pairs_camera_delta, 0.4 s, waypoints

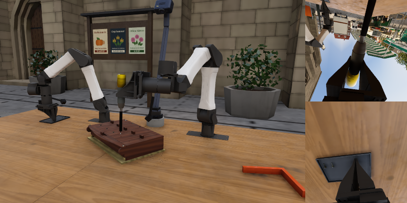R -574 105 1283, 0 98 19, -30 18 -94, 1. L -125 -26 843, -99 -7 14, -15 16 -98, 29. Camera 368, 1 -98 -19

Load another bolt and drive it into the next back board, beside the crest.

R: position x=-5 y=-9 z=-4 rotation rx=-0.2 ry=+8.9 rz=+3.8 grip=-1 | L: position x=+0 y=-1 z=+0 rotation rx=-0.1 ry=+0.1 rz=+0.2 grip=-5
